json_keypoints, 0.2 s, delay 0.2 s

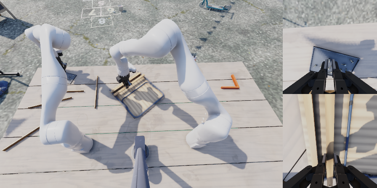R 450 88 59, 0 0 -100, -78 -63 0, 17. L 618 597 50, -7 0 -100, -6 -100 0, 10. Camera -92 -3 811, 52 -2 -85, -4 -100 0
{"right": {"points": [450.8, 88.1, 179.0, 464.7, 99.4, 58.9, 435.9, 76.2, 59.1]}, "left": {"points": [626.4, 596.4, 169.7, 617.2, 581.8, 50.0, 619.0, 611.8, 50.0]}}

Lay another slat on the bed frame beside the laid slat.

{"right": {"points": [451.4, 88.3, 172.0, 462.5, 98.1, 51.9, 439.2, 79.2, 52.0]}, "left": {"points": [626.4, 596.4, 169.7, 617.2, 581.7, 50.0, 619.0, 611.7, 49.9]}}
